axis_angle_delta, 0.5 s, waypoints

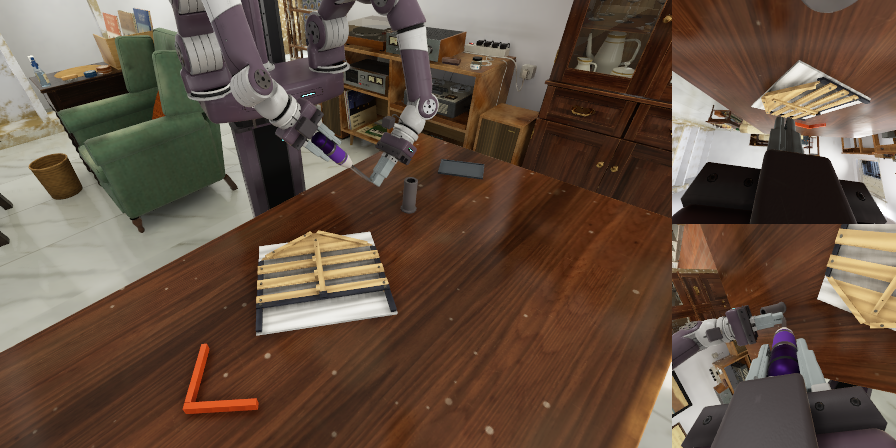R 458 -14 1040, 5 66 -75, 11 -75 -65, 35. L 458 118 910, 12 -70 -70, 99 9 8, 2. Base. Camera 1147 -329 1423, -71 33 -63, 46 89 -5

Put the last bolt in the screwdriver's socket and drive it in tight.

right position: -0.1 0.4 0.0; rotation: 0.96 0.03 -0.26 0.1; gripper: 0.0
left position: 0.0 -0.1 0.0; rotation: -0.83 -0.31 -0.47 0.1; gripper: 0.0
base: 0.0 0.0 0.0
